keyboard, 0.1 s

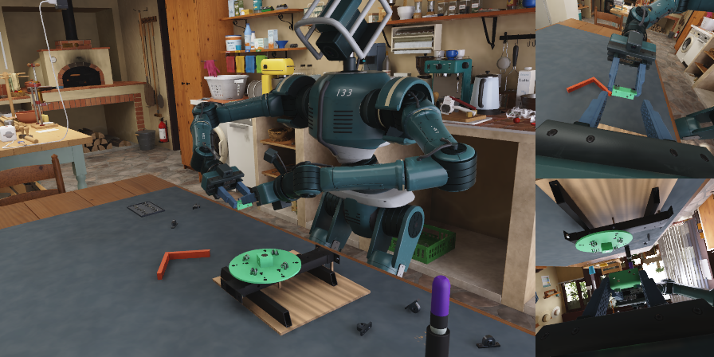R -87 386 1141, 58 39 -72, 78 -1 62, 47. L -47 362 1093, -58 39 71, 77 0 63, 55. Base. Camera 584, -1 28 96, 100 5 0

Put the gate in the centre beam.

R> x10 L> a1 f1 w1
